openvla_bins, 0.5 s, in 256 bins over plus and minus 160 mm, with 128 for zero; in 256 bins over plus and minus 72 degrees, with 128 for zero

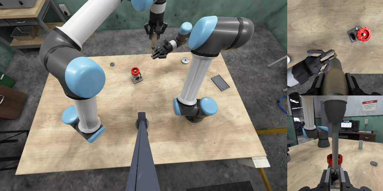R 88 -317 838, -85 52 -8, -52 -79 33, 14. L 69 -378 662, 0 37 93, -100 6 -2, 37. Camera 839, 0 -38 -92

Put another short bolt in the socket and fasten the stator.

150 117 129 133 129 123 42 122 132 128 128 128 128 83
